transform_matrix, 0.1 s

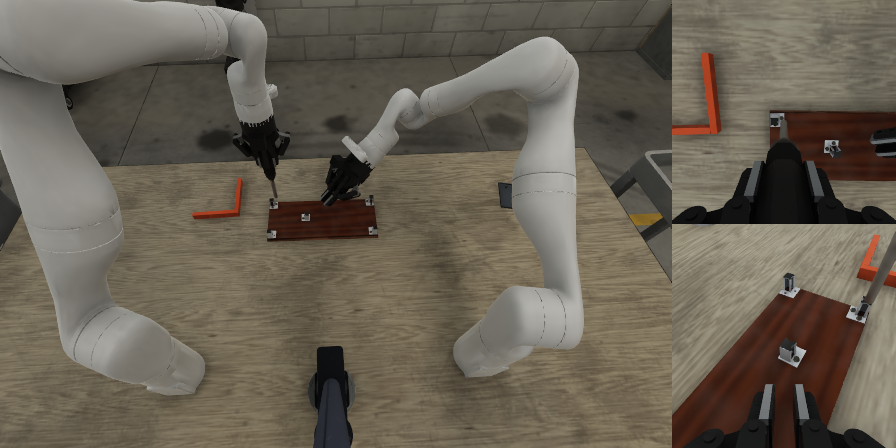R 487 -17 69, -38 68 -63, 88 48 -2, 13. L 509 136 207, 5 0 -100, 0 -100 0, 28. Camera -90 -4 813, 55 -3 -84, -5 -100 0
right matrix: -0.286 0.878 -0.385 0.487 0.557 0.479 0.679 -0.017 0.780 -0.021 -0.626 0.069; gripper: 0.013
left matrix: 0.999 0.000 0.045 0.509 0.000 -1.000 0.003 0.136 0.045 -0.003 -0.999 0.207; gripper: 0.028

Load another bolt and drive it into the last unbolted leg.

right matrix: -0.195 0.909 -0.369 0.489 0.640 0.403 0.654 -0.055 0.743 -0.109 -0.660 0.077; gripper: 0.016
left matrix: 0.999 0.001 0.044 0.509 0.001 -1.000 0.004 0.136 0.044 -0.004 -0.999 0.209; gripper: 0.000
